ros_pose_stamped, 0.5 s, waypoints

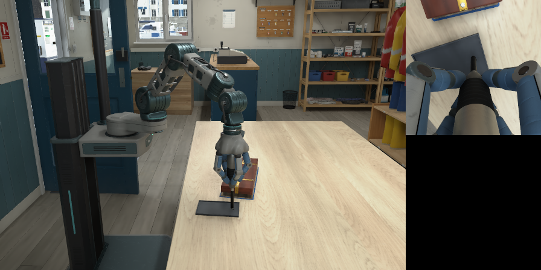R 516 -411 882, -1 -5 -100, 36 -93 5, 23, tips 0 -26 155, 28 0 156, 0 16 156, -15 0 156. Base. Camera 430 -1495 1374, -1 95 -30, 100 1 -1
pose: {position: {x: 0.5165, y: -0.4110, z: 0.8820}, orientation: {x: 0.983, y: 0.183, z: -0.008, w: 0.026}}
gripper: {position: 0.0231}
thumb: {thumb_x: 0.0000, thumb_y: -0.0259, thumb_z: 0.1552}
index: {index_x: 0.0280, index_y: 0.0000, index_z: 0.1557}
middle: {middle_x: 0.0000, middle_y: 0.0162, middle_z: 0.1561}
ring: {ring_x: -0.0146, ring_y: 0.0000, ring_z: 0.1561}
base: {forward: 0.0000, left: 0.0000, turn_left: 0.000}

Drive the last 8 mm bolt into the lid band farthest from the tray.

pose: {position: {x: 0.5208, y: -0.4057, z: 0.8809}, orientation: {x: 0.933, y: 0.358, z: -0.005, w: 0.025}}
gripper: {position: 0.0084}
thumb: {thumb_x: -0.0010, thumb_y: 0.0000, thumb_z: 0.1412}
index: {index_x: -0.0130, index_y: -0.0070, index_z: 0.1277}
middle: {middle_x: -0.0040, middle_y: -0.0158, middle_z: 0.1341}
ring: {ring_x: 0.0214, ring_y: -0.0090, ring_z: 0.1291}
